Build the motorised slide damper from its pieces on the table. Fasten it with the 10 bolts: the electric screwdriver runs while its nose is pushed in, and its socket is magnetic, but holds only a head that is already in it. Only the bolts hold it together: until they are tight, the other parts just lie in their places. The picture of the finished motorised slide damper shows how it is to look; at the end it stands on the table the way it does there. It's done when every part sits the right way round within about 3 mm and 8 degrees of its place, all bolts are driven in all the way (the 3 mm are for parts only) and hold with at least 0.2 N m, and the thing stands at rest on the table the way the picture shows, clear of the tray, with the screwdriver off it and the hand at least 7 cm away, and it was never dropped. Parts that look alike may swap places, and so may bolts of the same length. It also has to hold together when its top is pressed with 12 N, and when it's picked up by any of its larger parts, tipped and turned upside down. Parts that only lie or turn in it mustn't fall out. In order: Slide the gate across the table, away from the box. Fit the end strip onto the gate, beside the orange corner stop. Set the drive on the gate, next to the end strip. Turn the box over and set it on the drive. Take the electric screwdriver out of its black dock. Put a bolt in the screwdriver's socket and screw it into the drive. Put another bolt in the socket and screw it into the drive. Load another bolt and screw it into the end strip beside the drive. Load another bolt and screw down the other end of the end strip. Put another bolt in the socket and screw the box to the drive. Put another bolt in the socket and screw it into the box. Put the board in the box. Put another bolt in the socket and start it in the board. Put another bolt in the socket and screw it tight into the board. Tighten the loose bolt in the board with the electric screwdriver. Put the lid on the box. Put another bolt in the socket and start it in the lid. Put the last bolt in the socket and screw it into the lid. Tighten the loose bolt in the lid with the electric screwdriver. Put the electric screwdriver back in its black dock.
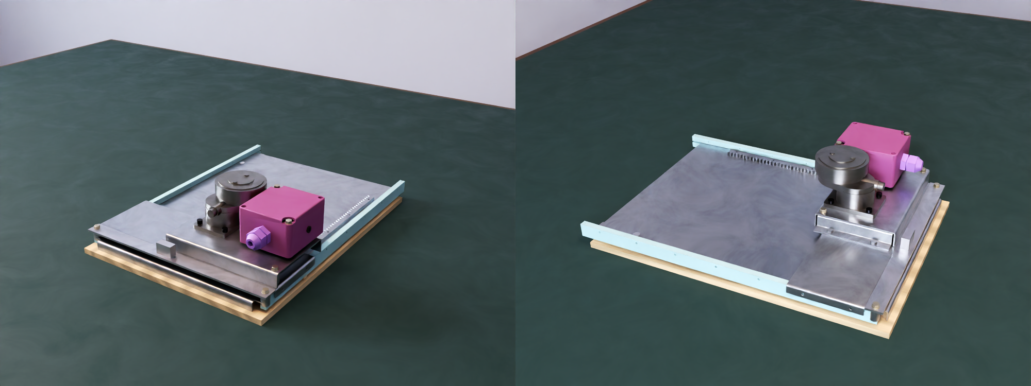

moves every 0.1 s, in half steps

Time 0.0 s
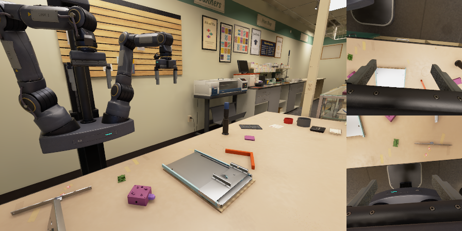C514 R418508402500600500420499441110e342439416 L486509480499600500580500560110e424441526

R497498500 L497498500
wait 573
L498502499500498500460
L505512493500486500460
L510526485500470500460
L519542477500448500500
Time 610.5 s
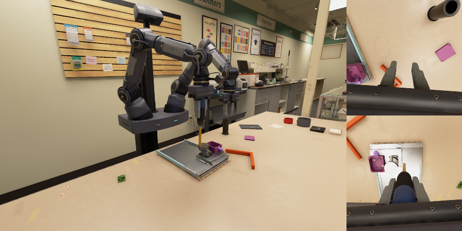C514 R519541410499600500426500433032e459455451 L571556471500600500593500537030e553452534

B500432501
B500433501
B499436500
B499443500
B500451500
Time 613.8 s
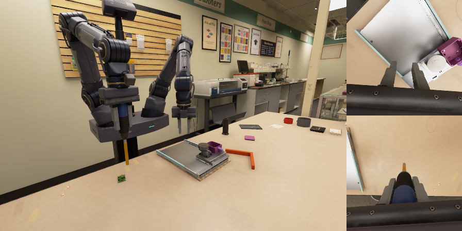C514 R449538374499600500427500432032e400447424 L503567429500600501599500486030e511456490

R401490473 L406528453499542502500
R403490470 L406526453499542502500
R402488469 L403522450500542500500
R401490473 L401518449498542499500
R400490478 L400514448497542500500
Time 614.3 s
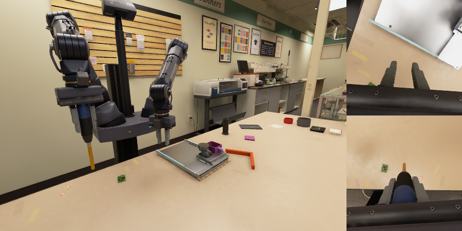C514 R423536366499600501426500432032e386445426 L478573416500600501586500450030e502463473

R405490479 L404512449499542502500
R404488476 L406514450500544500500
R407486473 L410522450500542500500
R408484474 L414530456499540502500
R407486473 L413538460499540502500
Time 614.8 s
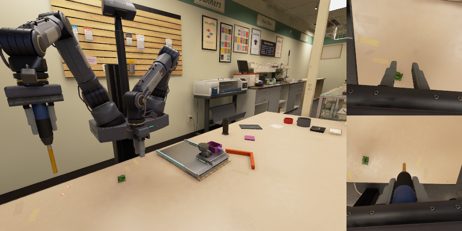C514 R398534359499600501426500432032e379445428 L454579403500600501561501421030e490475458

R408490474 L416540462497538500500
R415492478 L424540465498534499500e453562459
R426492484 L438538470498530499500
R445492488 L462534480499518502500
R461494492 L480528490499508502500
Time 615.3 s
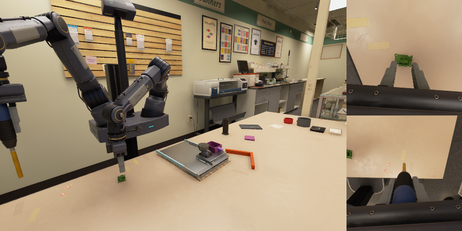C514 R378533353499600501426500432032e375446427 L438590395500600501539501408030e478489448

R482494497 L494514498
L499504502
hold
hold
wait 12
L499508502
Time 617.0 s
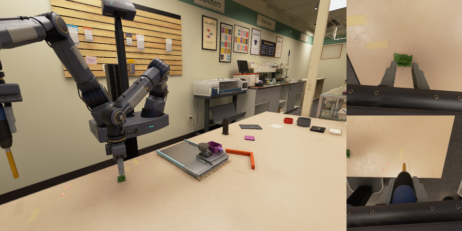C514 R377533353499600501426500432032e375446426 L438591394500600501539501408030e477491447

L496522502
L498532503
L499530504
L500520503
hold
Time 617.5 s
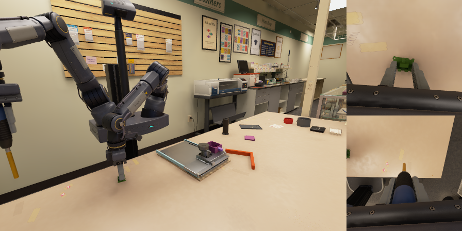C514 R377533353499600501426500432032e375446426 L437598394500600501539501408030e476495446

hold
L500498503500502500470
hold
hold
hold
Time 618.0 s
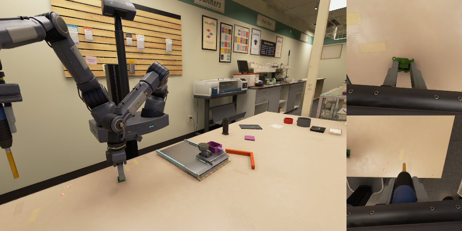C514 R377533353499600501426500432032e375446426 L437598394500600501538501408017e476495446

hold
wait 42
L500496503
L503480502
L510462500497498500500
L533450494499492502500
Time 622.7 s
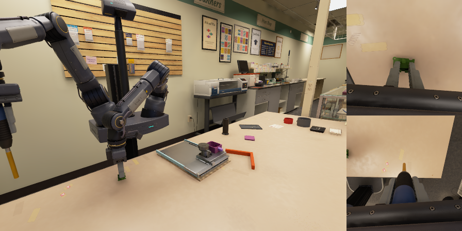C514 R377533353499600501426500432032e375446426 L438594394500600500539500408017e477492447

L561448490500488500500
L585452484500484500500
L599454482501482498500
L604458481501480498500
L600460483500482500500
